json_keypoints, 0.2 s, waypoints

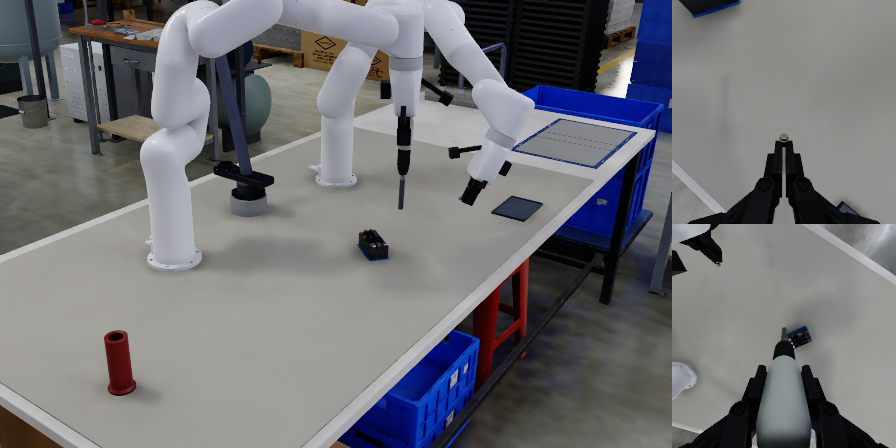R 443 55 295, 3 2 -100, 44 -90 0, 36. L 529 268 92, -27 -31 -91, -63 77 -8, 3. Camera 1234 -1352 788, -52 75 -41, 82 58 2
{"right": {"points": [438.6, 52.3, 415.3, 430.2, 80.1, 295.5, 455.1, 29.7, 295.3]}, "left": {"points": [561.1, 306.1, 201.6, 521.7, 277.3, 91.4, 536.1, 259.6, 93.2]}}

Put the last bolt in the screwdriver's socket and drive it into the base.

{"right": {"points": [438.3, 52.4, 416.7, 438.0, 63.9, 296.8, 446.9, 46.0, 296.7]}, "left": {"points": [557.5, 279.6, 190.6, 505.3, 229.6, 94.4, 519.3, 215.3, 96.3]}}
